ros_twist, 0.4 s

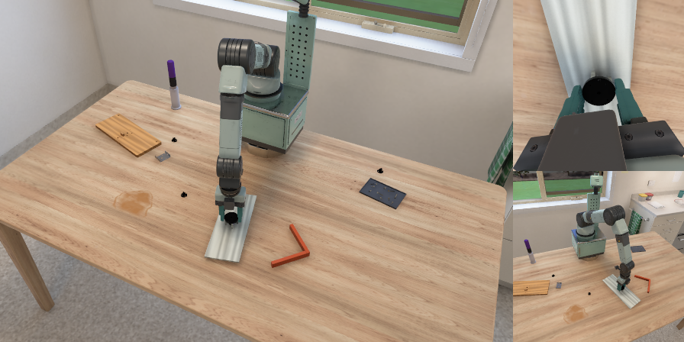R 479 92 52, 0 0 -100, 36 -93 0, 48. Camera 1369 608 1160, -68 -32 -66, -44 90 1

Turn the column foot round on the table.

twist: {linear: {x: -0.009, y: -0.002, z: -0.001}, angular: {x: 0.00, y: 0.00, z: 0.59}}
gripper: {position: 0.038}
